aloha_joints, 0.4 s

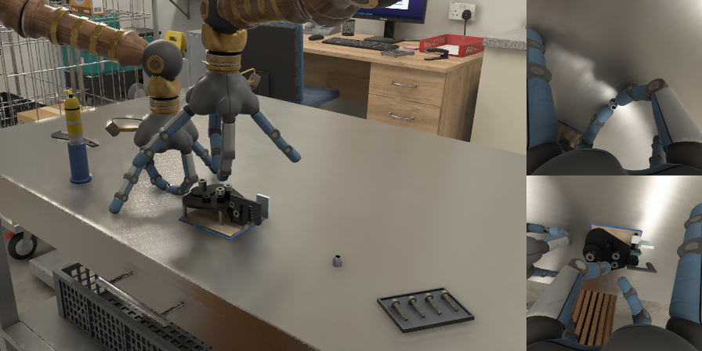R joints 42 59 -110 104 57 -80 -165, 544 -88 113, -4 3 -100, -57 -82 0, 25, tips 0 -22 179, 144 0 159, 0 22 179, -146 0 157. L joints 40 48 -109 87 47 -74 -30, 577 97 -1, 0 0 -100, 0 100 0, 14, tips 0 17 161, 141 0 162, 0 -16 161, -140 0 163. Torso joints 512. Base. Camera -150 -767 488, 71 59 -37, 64 -77 1
[0.703, 0.844, -1.901, 1.524, 0.819, -1.289, -0.516, 0.07, 0.000, 0.017, 0.161, 0.141, 0.000, 0.162, 0.000, -0.016, 0.161, -0.140, 0.000, 0.163, 0.736, 1.033, -1.924, 1.818, 1.002, -1.389, -2.879, 0.13, 0.000, -0.022, 0.179, 0.144, 0.000, 0.159, 0.000, 0.022, 0.179, -0.146, 0.000, 0.157, 0.512, 0.000, 0.000, 0.000]

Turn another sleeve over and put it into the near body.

[0.720, 0.862, -1.891, 1.576, 0.839, -1.329, -0.509, 0.06, 0.000, 0.016, 0.162, 0.140, 0.000, 0.163, 0.000, -0.016, 0.162, -0.134, 0.000, 0.167, 0.740, 1.108, -1.840, 1.946, 1.088, -1.492, -2.821, 0.13, 0.000, -0.021, 0.179, 0.146, 0.000, 0.157, 0.000, 0.023, 0.179, -0.146, 0.000, 0.157, 0.512, 0.000, 0.000, 0.000]
